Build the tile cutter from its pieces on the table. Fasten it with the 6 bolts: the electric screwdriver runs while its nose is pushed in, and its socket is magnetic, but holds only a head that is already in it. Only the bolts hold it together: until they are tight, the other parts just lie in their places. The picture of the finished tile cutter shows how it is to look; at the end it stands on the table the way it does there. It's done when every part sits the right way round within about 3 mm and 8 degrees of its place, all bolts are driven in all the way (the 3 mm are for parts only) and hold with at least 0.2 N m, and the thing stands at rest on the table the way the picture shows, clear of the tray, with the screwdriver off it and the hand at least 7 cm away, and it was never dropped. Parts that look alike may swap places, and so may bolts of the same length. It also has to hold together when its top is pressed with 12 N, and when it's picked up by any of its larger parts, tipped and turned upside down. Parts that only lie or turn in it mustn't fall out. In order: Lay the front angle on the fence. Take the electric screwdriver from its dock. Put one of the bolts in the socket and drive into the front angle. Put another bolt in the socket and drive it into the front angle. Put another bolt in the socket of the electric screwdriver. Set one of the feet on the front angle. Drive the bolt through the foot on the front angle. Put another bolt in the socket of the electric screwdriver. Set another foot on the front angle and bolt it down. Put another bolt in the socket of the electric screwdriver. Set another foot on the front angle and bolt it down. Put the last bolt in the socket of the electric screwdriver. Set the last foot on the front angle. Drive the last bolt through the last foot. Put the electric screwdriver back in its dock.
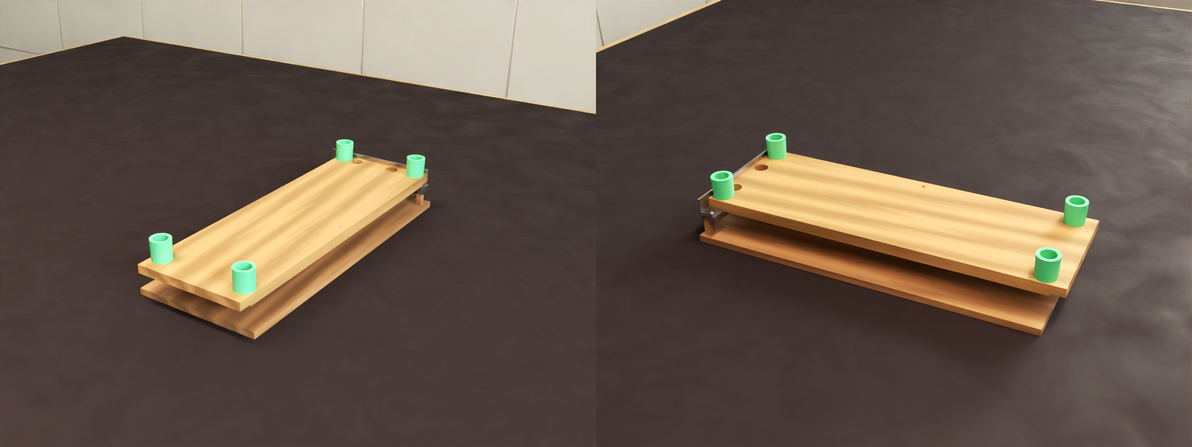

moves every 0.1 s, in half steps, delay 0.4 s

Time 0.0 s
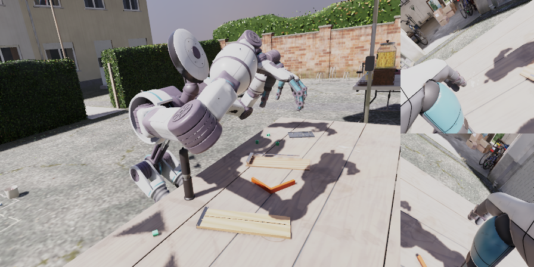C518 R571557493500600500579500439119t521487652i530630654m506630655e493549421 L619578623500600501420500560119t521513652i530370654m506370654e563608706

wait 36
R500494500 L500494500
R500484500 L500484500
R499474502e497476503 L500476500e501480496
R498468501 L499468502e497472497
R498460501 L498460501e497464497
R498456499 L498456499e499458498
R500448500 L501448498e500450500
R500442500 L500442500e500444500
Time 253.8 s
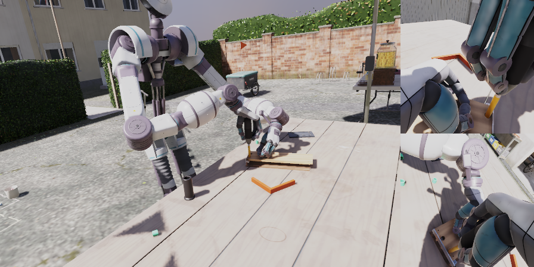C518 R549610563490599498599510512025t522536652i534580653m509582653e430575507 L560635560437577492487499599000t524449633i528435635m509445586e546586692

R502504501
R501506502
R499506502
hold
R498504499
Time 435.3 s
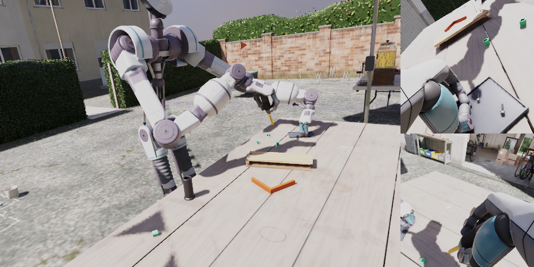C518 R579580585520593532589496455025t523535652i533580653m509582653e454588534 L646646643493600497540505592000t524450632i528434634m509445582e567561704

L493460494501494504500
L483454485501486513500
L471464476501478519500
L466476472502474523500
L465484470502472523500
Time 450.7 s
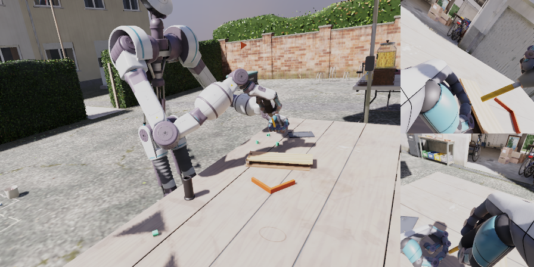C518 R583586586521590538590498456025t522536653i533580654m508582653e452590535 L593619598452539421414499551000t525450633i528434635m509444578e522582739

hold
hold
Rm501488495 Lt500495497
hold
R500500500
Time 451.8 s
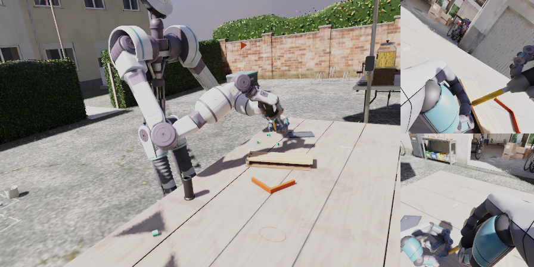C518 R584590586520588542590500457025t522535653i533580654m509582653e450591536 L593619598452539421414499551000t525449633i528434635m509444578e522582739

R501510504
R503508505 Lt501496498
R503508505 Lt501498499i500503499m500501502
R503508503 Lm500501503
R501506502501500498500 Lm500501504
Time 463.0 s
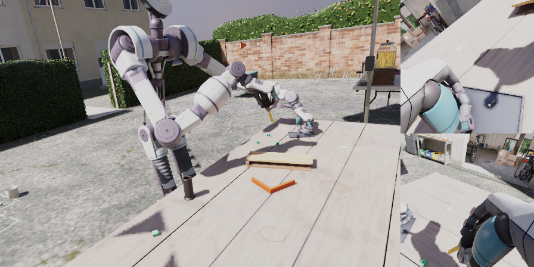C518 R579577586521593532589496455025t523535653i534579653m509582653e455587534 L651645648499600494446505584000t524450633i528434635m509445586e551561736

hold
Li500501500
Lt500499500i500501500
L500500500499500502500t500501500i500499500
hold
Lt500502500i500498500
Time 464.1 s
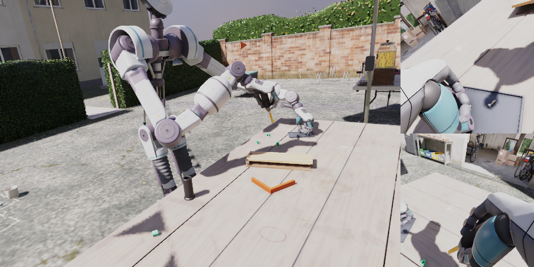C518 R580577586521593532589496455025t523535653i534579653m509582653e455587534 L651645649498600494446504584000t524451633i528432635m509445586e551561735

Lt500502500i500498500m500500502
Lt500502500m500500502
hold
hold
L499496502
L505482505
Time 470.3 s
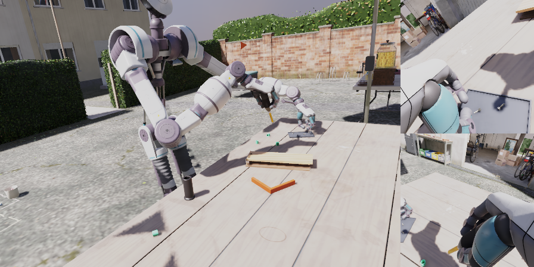C518 R580577586521593532589496455025t523535653i534579653m509582653e455587534 L653638650498600494446504584002t524458633i527426635m509446593e552558737

Ri497490497
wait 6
L498504499500494500500
L499510498500490500500
L497520497500484500500
L495524496500480500500
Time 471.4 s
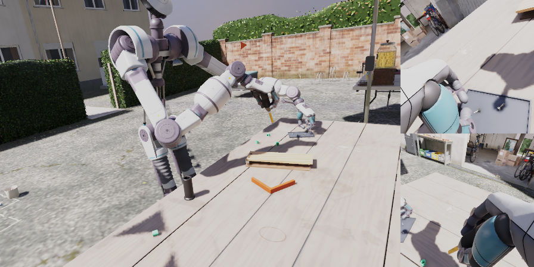C518 R580577586521593532589496455025t523535653i533579653m509582653e455587534 L653638650498600494446504584002t524458633i527426635m509446593e552558737

L495526496501484498500
L498524499501492498500
L498518499
hold
hold
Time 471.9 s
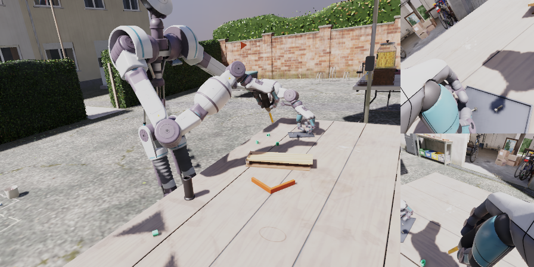C518 R580577586521593532589496455025t523535653i533579653m509582653e455587534 L653643649499600494436504577002t524458633i527426635m509446593e551559738

hold
hold
hold
hold
hold
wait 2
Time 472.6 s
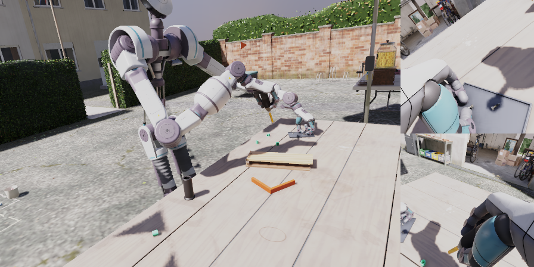C518 R580577586521593532589496455025t523535653i533579653m509582653e455587534 L652645649500600494435504576002t524458633i527426635m509446593e550561737

hold
L502500499
L502502499
L501504498
Lt500496500i500503500
Ri499490497 Lt500498500i500501500
Lt500496499i500503499m500500497
Lt501495498i501504498m500501496
hold
L500502500m500500496
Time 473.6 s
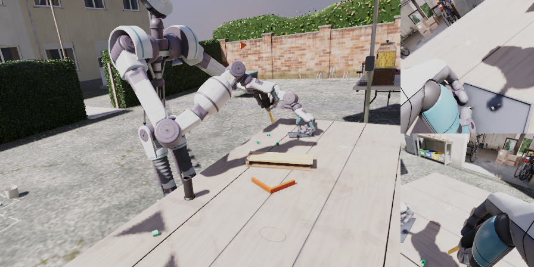C518 R580577586521593532589496455025t523535653i533579653m509582653e455587534 L653646649500600494435504576000t524457633i527427635m509446593e550561736

L500504500t500498499i500502499m500500496
Lt500498500i500502500m500500496
L500502500t499503502i499498502m500500506
L500502500m500500504
L498504499t499501501i500499501m499499506
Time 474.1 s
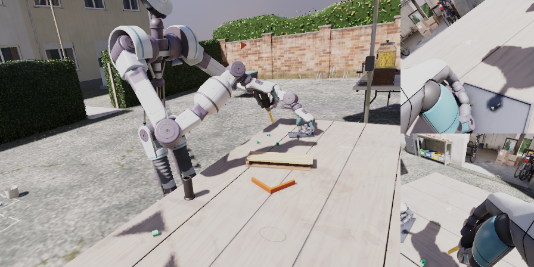C518 R580577586521593532589496455025t523535653i534579653m509582653e455587534 L653646649500600494435504576000t525451631i528431633m509446588e550561736

Rm499487495 Lt500498500i500502500m500499499
Lt500496499i500504499m500500496
L500504500
L500502500i500503499m500500496
Lt500497499m500500496
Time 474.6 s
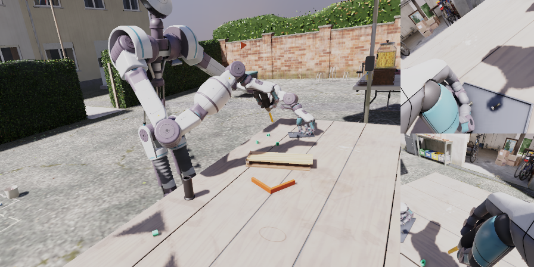C518 R579577586521593532589496455025t523535653i534579653m509582653e455587534 L653647649500600494435505576000t524452632i527431634m509446591e550561736

Lm500500496
Lm500500496
Lm500500496
hold
Lm500499497
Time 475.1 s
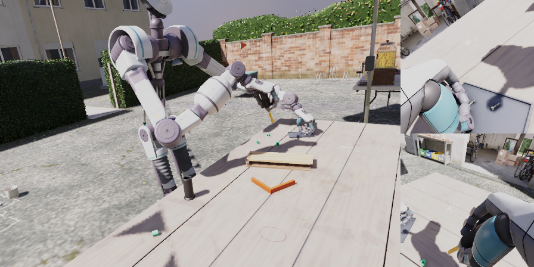C518 R579577586521593532589496455025t523535653i534579653m508582653e455587534 L653647649500600494435504576000t524449632i528433634m509446585e550561736

hold
hold
Lm500499500
hold
hold
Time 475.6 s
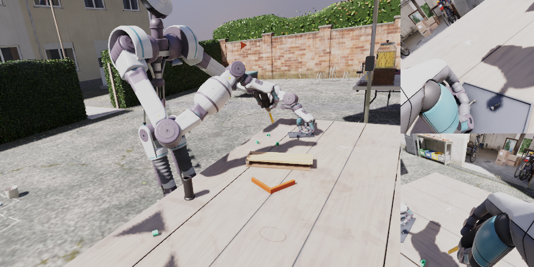C518 R579577586521593532589496455025t523535653i534579653m508582653e455587534 L653647649500600494435504576000t524449632i528433634m509445579e550561736

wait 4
Le483530487
hold
Li501503499
L499498502
hold
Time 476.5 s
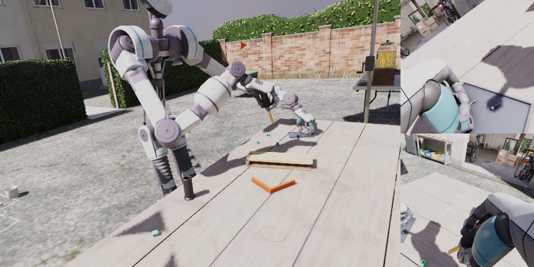C518 R579577586521593532589496455025t523535653i534579653m508582653e455587534 L653647649500600494435504576000t524449632i528433634m509444579e550561736

L500504500i500503499
hold
hold
hold
hold
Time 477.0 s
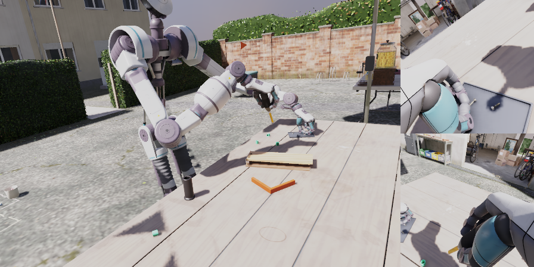C518 R580577586521593532589496455025t523535653i534579653m508582653e455587534 L653646649500600494435504576000t524449632i528433634m509444579e548565735

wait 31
Rt501527491
hold
hold
Ri498490497
Rt502527491
hold
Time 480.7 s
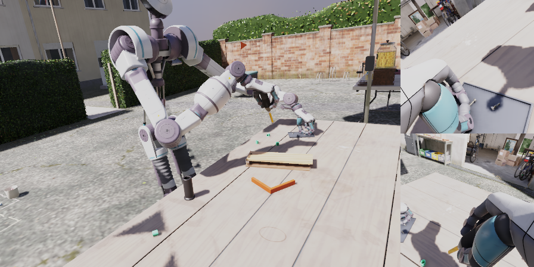C518 R579577586521593532589496455025t523535653i534579653m508582653e455587534 L653647649500600494435505576000t524449632i528433634m509444579e548565735

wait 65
Lt501497499
L498496499500498500500t500498500i500501500m500501502
L498488499500496500500t500501501i500499501m500501507
L498486499500490500500t500506501i499495501m500501513
L499492498500482500500t500503501i500498501
L495498496500474500500t500505500i499496500
L495498496500470500500t500501500i500499500
L495498495500468500500t500503500i499497500m500500501
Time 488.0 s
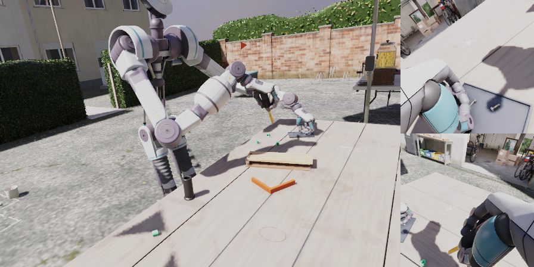C518 R580577586521593532589496455025t522535653i533579653m508582653e455587534 L652646649500600494434504575000t524450632i528433635m509445581e547565735

L496498493501468498500t500501500i500499500
L495498496501470498500t500503500i500497500
L495498495501474498500
L497506497502480501500
L497516497502488501500
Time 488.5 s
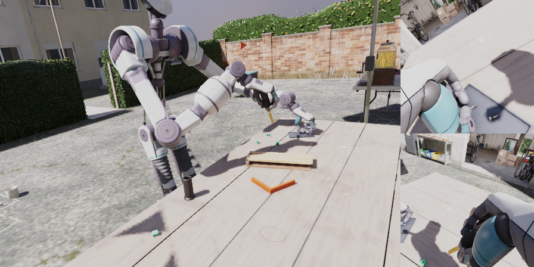C518 R580577586521593532589496455025t522535653i533579653m508582653e455587534 L652644648501600494418504557000t524455633i527429635m509445592e544567737

L498514499
hold
L500500500
hold
L500500500
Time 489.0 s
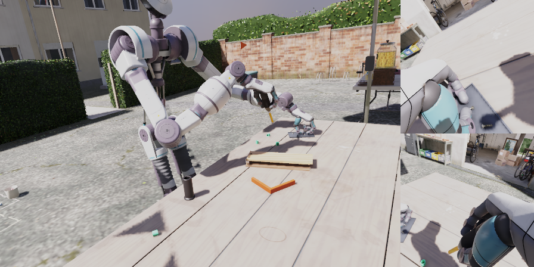C518 R579577586521593532589496455025t522535653i533579653m508582653e455587534 L651645647502600494408504538001t524458633i527426635m509445593e539574733

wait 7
L500502500
hold
L500502500
L500504500t500497500i500503500
Lt500498500i500501500
Lt500496499i500503499m500500498
Lt501495498i501504498m500501496
hold
Lm500500496
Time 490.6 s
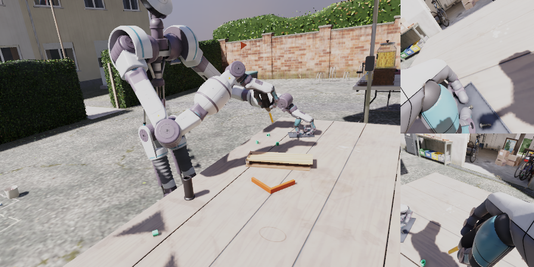C518 R579577586521593532589496455025t522535653i533579653m508582653e455587534 L651646647503600495408505538001t524457633i527426635m509445593e538575733

Lt500498500i500502500m500500496
Lm500500496
Lt500498500m500500496
L500502500i500502500m500500496
L500504500t500497500m500500496
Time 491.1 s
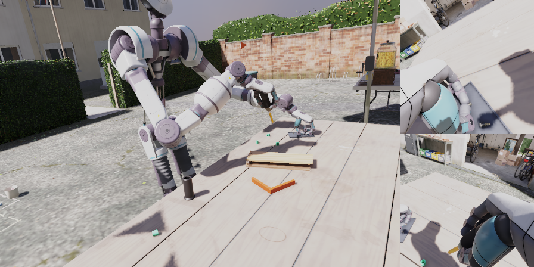C518 R580577586521593532589496455025t522535653i533579653m508582653e455587534 L651647647502600495408504538000t525451631i528431633m509446589e538575733

Lm500500496
Li500503499m500499497
Lt500499500i500502500
Li500501500m500499501
L498502501m500500503
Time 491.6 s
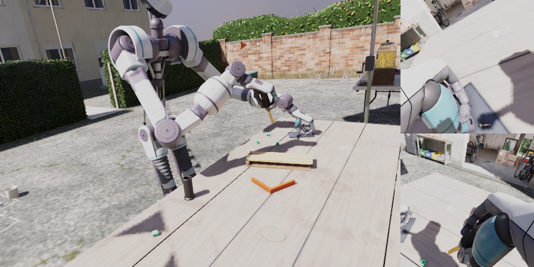C518 R579577586521593532589496455025t522535653i533579653m508582653e455587534 L651647646503600494408505538000t524451631i528432634m509446582e538575732

hold
L500502500m500500503
hold
hold
hold
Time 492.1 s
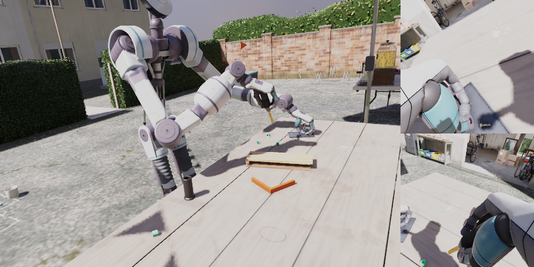C518 R579577586521593532589496455025t522535653i533579653m508582653e455587534 L651647646503600494408505538000t524450632i528433634m509445581e538575733

Le485520486
hold
hold
hold
hold
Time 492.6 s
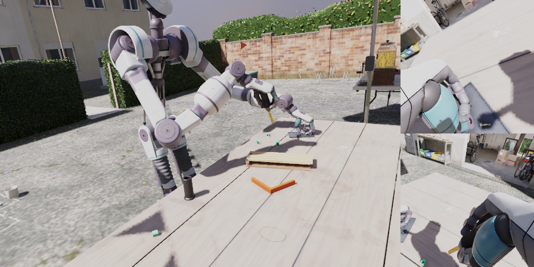C518 R579577586521593532589496455025t522535653i533579653m508582653e455587534 L651647647503600494408505538000t524450632i528433634m509445583e538575733

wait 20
Li500502500
hold
hold
hold
hold
hold
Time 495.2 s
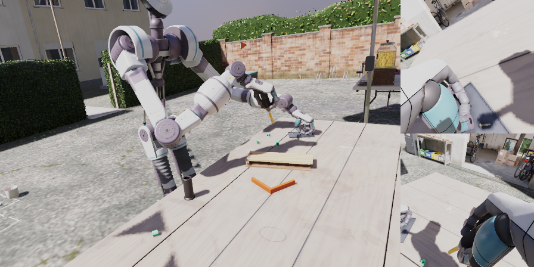C518 R579577586521593532589496455025t522535653i533579653m508582653e455587534 L651647646503600494408505538000t524450632i528433634m509445583e536578731

hold
hold
hold
hold
hold
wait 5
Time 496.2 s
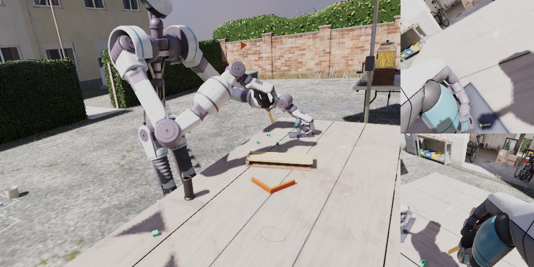C518 R579577586521593532589496455025t522535653i533579653m508582653e455587534 L651647646503600494408505538000t524450632i528433634m509445583e536578731

L498490499
L495472496498500501500
L481454485490500506500
L462450471481502509500t500498500
L447460459473504515500
L440470453468506518500
L437476450466506520500t501498499i501502499
